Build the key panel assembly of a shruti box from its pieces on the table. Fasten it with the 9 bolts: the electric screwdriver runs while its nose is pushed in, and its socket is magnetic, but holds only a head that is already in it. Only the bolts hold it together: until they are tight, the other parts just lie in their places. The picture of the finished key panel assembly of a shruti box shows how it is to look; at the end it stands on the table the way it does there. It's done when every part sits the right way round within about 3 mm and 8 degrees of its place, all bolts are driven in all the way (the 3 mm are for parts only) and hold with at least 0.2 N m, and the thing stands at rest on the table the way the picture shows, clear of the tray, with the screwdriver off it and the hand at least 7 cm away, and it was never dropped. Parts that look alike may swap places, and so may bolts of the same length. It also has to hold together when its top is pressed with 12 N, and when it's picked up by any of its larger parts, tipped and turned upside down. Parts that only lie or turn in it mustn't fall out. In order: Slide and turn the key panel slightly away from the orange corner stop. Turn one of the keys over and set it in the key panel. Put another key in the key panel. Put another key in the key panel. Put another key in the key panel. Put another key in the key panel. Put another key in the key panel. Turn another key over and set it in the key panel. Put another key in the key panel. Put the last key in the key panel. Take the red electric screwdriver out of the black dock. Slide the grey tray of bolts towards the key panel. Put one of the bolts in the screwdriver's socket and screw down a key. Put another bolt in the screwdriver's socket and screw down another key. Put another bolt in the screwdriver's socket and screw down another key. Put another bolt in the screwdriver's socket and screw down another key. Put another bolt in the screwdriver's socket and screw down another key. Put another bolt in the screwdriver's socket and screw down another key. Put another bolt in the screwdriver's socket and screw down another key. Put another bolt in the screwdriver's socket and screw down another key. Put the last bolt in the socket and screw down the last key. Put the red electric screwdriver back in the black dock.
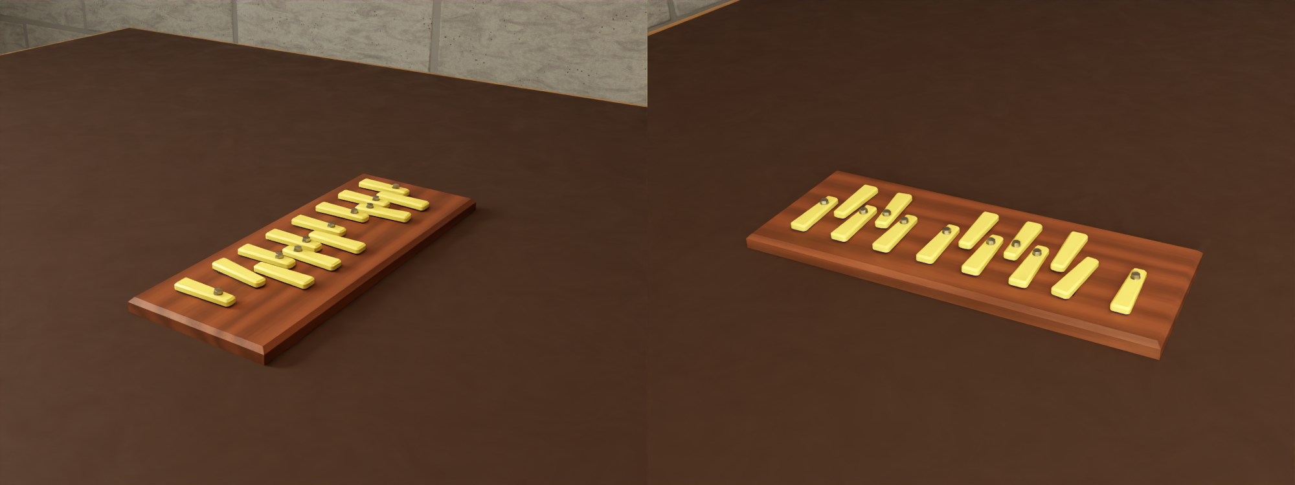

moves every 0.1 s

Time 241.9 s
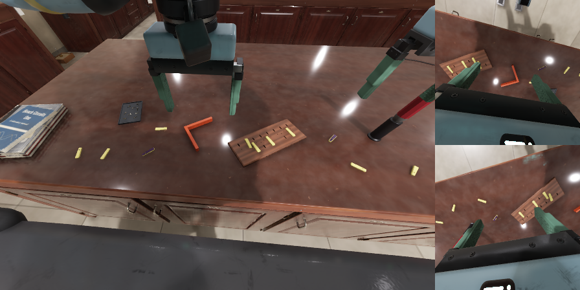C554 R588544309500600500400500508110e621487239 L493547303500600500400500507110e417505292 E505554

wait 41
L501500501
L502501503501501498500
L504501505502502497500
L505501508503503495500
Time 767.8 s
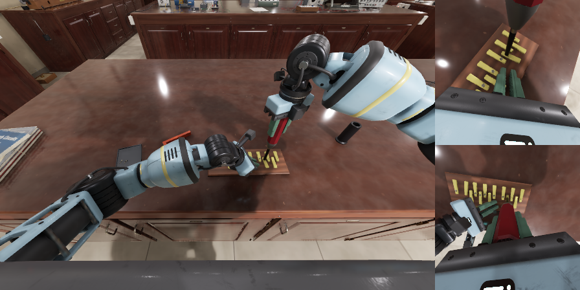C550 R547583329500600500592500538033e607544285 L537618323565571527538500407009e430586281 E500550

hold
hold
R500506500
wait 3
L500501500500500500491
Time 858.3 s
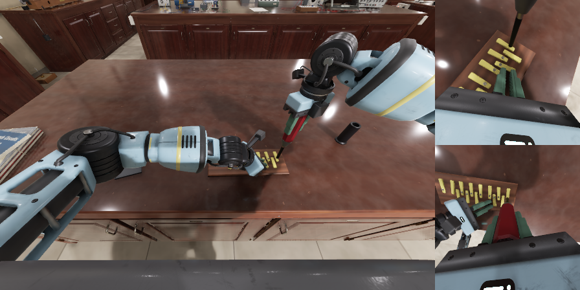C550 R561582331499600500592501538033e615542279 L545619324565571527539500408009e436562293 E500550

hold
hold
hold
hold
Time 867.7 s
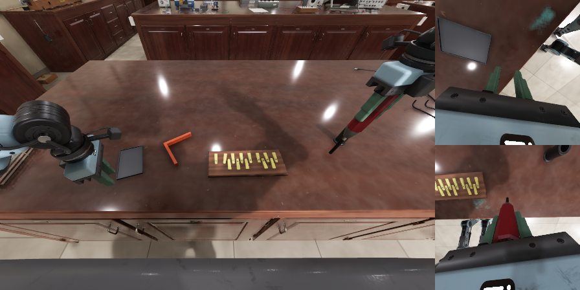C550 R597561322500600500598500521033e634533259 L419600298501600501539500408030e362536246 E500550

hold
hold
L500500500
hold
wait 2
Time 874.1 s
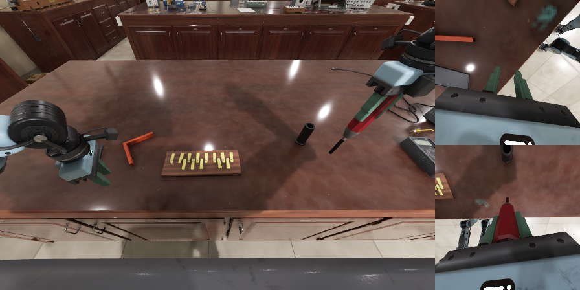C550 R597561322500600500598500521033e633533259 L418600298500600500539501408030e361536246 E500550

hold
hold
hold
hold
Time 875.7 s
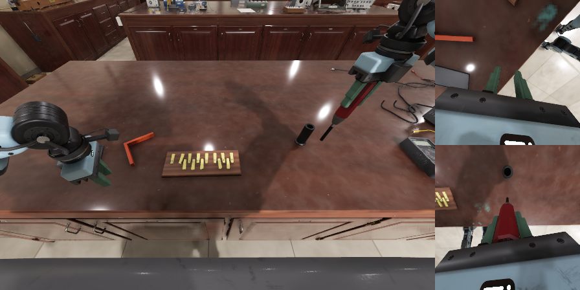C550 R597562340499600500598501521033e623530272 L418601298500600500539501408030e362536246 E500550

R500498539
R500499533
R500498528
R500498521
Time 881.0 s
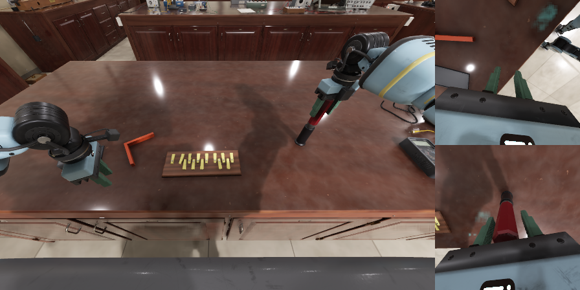C550 R598587359500600501598500521056e610539283 L418602298500600500539500408030e362536246 E500550

R500475500
R500468499
R500462498
R503462493
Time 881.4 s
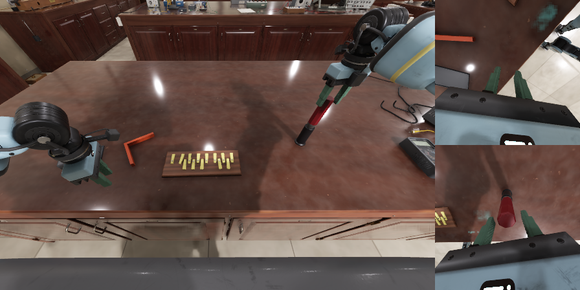C550 R598573359500600501598500521056e609533284 L418602298500600500539500408030e362536246 E500550

R507467487
R511478482
R512488480
R510496482
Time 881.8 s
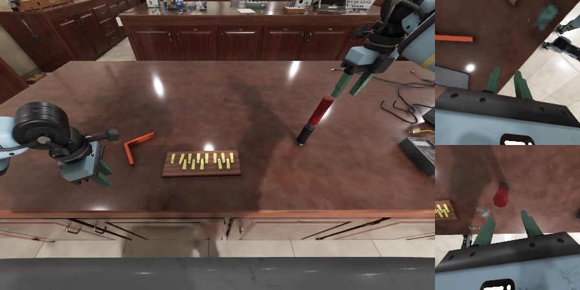C550 R601564353500600501598500521056e615530279 L418602298500600500539500408030e362536246 E500550

R508498486
R505500492
hold
hold
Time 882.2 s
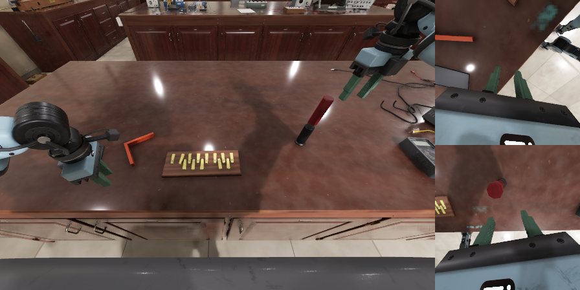C550 R604563348500600501598500521056e619530276 L418601298500600500539500408030e362536246 E500550

hold
hold
hold
hold
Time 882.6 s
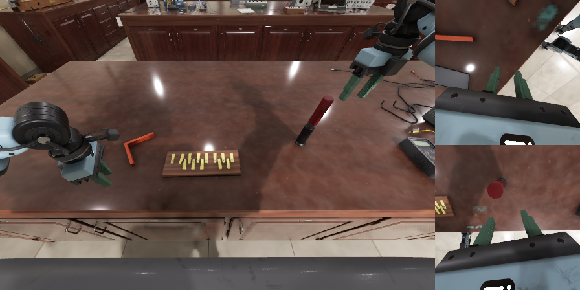C550 R604563348500600501598500521056e619530276 L418601298500600500539501408030e362536246 E500550

hold
hold
hold
hold
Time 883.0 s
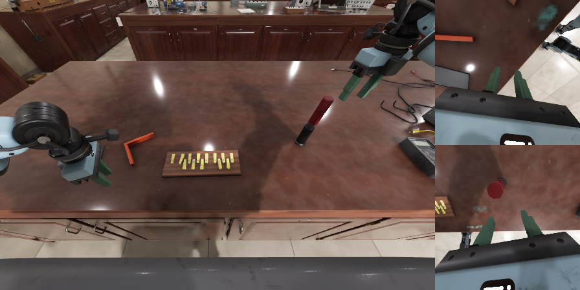C550 R604563348500600501598500521056e619530276 L418601298500600500539500408030e362536246 E500550

done
